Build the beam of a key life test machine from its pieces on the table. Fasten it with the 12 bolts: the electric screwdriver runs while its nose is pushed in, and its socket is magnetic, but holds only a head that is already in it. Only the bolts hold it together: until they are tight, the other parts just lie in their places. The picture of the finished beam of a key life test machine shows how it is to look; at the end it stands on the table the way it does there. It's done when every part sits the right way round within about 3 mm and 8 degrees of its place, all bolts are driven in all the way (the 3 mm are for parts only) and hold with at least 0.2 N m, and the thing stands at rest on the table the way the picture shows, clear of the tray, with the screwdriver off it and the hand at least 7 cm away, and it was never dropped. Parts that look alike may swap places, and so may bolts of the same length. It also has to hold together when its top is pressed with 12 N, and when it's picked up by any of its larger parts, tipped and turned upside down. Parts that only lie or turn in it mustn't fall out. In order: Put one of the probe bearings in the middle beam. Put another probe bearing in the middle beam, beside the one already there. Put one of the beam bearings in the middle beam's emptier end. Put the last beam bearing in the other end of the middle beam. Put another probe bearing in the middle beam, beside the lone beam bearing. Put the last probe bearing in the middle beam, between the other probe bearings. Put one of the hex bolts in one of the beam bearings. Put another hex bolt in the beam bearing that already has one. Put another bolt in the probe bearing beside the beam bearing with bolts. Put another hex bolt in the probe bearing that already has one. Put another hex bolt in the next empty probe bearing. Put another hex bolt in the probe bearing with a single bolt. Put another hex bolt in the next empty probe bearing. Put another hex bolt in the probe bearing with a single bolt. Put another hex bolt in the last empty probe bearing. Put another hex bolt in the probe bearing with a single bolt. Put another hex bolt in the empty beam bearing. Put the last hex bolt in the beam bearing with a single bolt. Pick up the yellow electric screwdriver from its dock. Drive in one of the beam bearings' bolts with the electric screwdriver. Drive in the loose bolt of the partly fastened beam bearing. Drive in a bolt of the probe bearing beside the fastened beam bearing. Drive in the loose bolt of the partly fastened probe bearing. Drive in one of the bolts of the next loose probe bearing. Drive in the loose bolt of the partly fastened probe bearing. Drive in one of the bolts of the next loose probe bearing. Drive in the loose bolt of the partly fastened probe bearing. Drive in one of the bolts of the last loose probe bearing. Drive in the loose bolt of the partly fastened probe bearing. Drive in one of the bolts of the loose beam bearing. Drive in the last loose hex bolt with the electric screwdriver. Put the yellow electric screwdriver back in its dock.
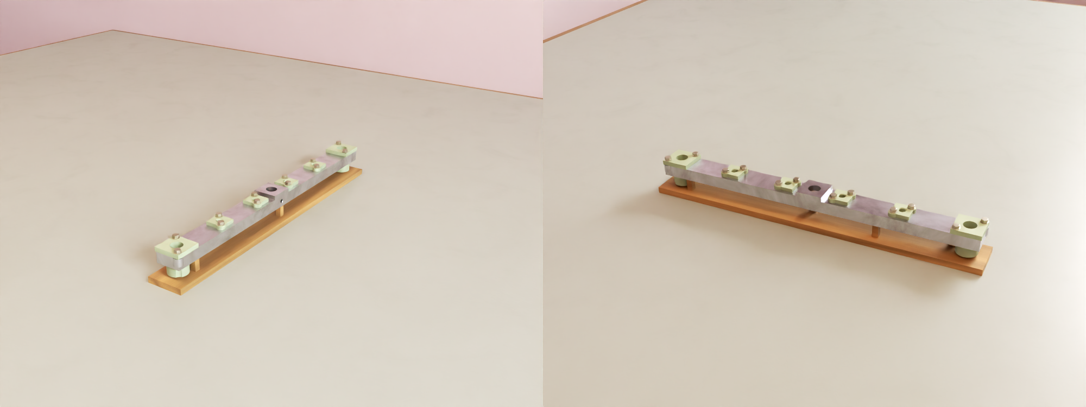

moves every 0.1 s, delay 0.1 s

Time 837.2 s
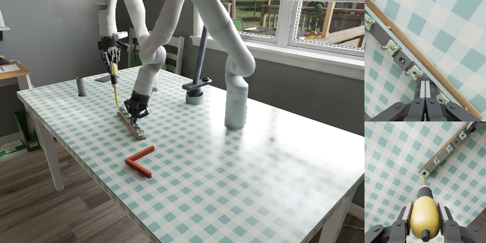C526 R418589569499600500472499404036e425474639 L445635524466594511588535469000e507492495

R501505501 L499510500
R500504500
R500505501 L499511500
R500506501
